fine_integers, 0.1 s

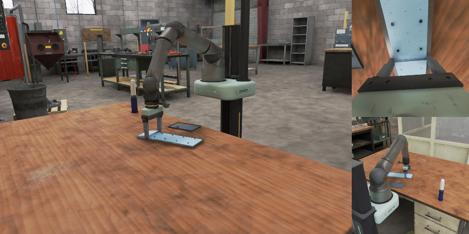R 627 194 783, 1 0 -100, 94 34 1, 89. Base. Camera 1337 1317 1209, -58 -77 -26, -79 61 -3
62703,19370,78301,17992,25658,63,8878,0,0,0

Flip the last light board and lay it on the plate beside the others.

62707,19369,78139,18032,25720,30,8492,0,-2,-1
